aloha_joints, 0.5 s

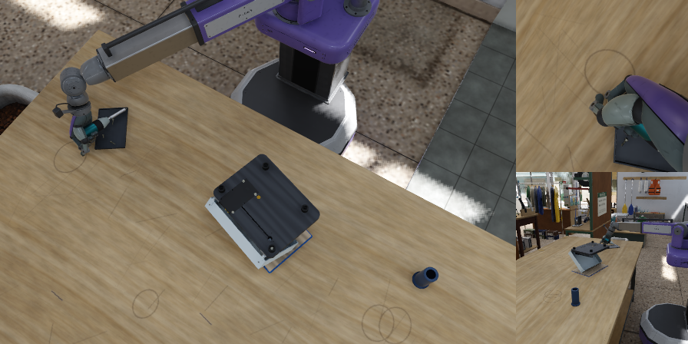R joints 31 85 250 26 -71 53, 780 -297 30, 30 76 -57, 30 -64 -70, 0, tips 35 66 102, 18 32 74, 6 29 74, -8 26 68, -19 28 69. Torso joints 545. Base. Camera 1023 477 1300, -33 -22 -92, -53 85 -2
[0.546, 1.478, 0.250, 0.448, -1.236, 0.919, 0.00, 0.035, 0.066, 0.102, 0.018, 0.032, 0.074, 0.006, 0.029, 0.074, -0.008, 0.026, 0.068, -0.019, 0.028, 0.069, 0.545, 0.000, 0.000, 0.000]

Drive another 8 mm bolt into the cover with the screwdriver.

[0.544, 1.491, 0.261, 0.462, -1.253, 0.929, 0.00, 0.034, 0.067, 0.101, 0.019, 0.031, 0.073, 0.006, 0.029, 0.074, -0.008, 0.026, 0.064, -0.018, 0.027, 0.052, 0.545, 0.000, 0.000, 0.000]
